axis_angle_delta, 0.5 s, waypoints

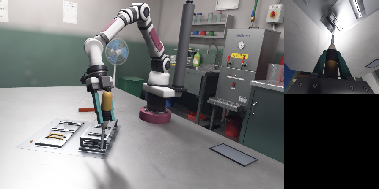R 408 249 130, -7 41 -91, -99 -14 1, 33. Camera 711 862 376, -57 -79 -22, -82 56 10

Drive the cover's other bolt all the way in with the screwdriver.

position: 0.0 0.0 -0.3; gripper: 0.1
